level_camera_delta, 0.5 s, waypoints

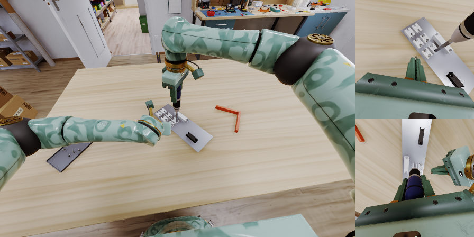R -5 337 386, 0 100 1, -45 1 -89, 33. L -76 464 331, 4 78 63, 100 1 -7, 2. Base. Camera 519, 0 78 63, 100 0 0

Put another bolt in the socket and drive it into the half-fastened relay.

R500502500500500500490 L588510512511534496498 B500500500
